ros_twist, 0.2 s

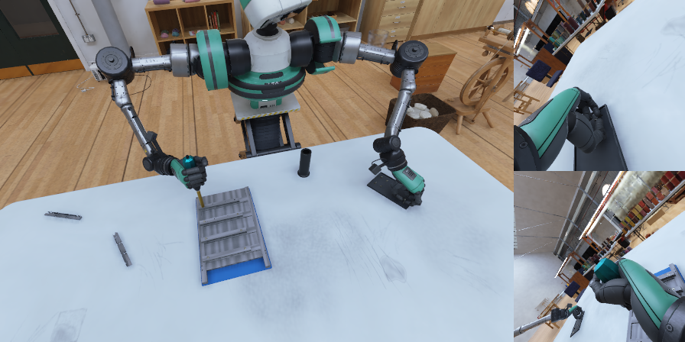R 421 -262 207, 7 100 4, 98 -7 16, 0, tips 36 65 102, 20 36 70, 6 34 70, -9 30 67, -20 29 65. L 557 350 -1, 8 9 -99, -85 -51 -11, 0, tips 17 -37 106, 18 -57 108, 7 -44 74, -10 -40 66, -21 -39 60. Base. Camera 956 -221 694, -70 12 -71, 21 98 -5

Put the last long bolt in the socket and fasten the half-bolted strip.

right_twist: {linear: {x: 0.000, y: 0.000, z: 0.000}, angular: {x: 0.00, y: 0.00, z: 0.00}}
right_gripper: {position: 0.000}
right_thumb: {thumb_x: 0.000, thumb_y: 0.000, thumb_z: 0.000}
right_index: {index_x: 0.000, index_y: 0.000, index_z: 0.000}
right_middle: {middle_x: 0.000, middle_y: 0.000, middle_z: 0.000}
right_ring: {ring_x: 0.000, ring_y: 0.000, ring_z: 0.000}
right_little: {little_x: 0.000, little_y: 0.000, little_z: 0.000}
left_twist: {linear: {x: -0.002, y: -0.002, z: -0.001}, angular: {x: 0.00, y: 0.00, z: 0.00}}
left_gripper: {position: 0.000}
left_thumb: {thumb_x: 0.001, thumb_y: -0.020, thumb_z: 0.000}
left_index: {index_x: 0.002, index_y: 0.025, index_z: -0.001}
left_middle: {middle_x: 0.000, middle_y: 0.000, middle_z: 0.000}
left_ring: {ring_x: 0.000, ring_y: 0.000, ring_z: 0.000}
left_little: {little_x: 0.000, little_y: 0.000, little_z: 0.000}
cmd_vel: {linear: {x: 0.000, y: 0.000}, angular: {z: 0.00}}
